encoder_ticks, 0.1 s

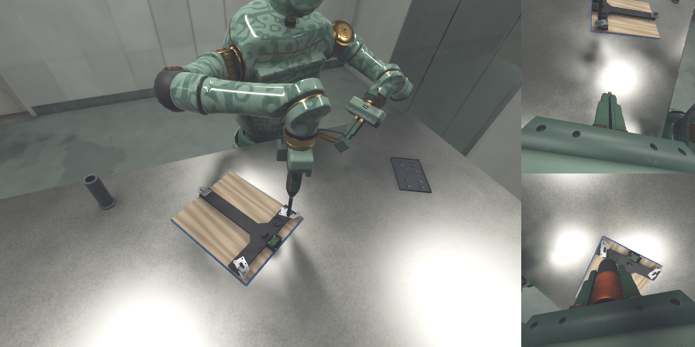R joints 133 44 -102 88 147 -119 22, 594 -268 175, -1 -1 -100, 87 -50 0, 36. L joints 73 35 -48 125 108 -94 22, 479 29 100, 9 -67 -73, -99 -14 1, 2. Torso joints 141. Base. Camera 911 -543 643, -59 34 -73, 50 87 0
3557,2551,892,3044,3716,699,2304,36,2876,2448,1503,3472,3271,981,2296,2,141,0,0,2048

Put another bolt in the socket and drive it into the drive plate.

3599,2536,888,3020,3773,665,2326,26,2875,2448,1503,3471,3271,982,2295,0,142,0,0,2048
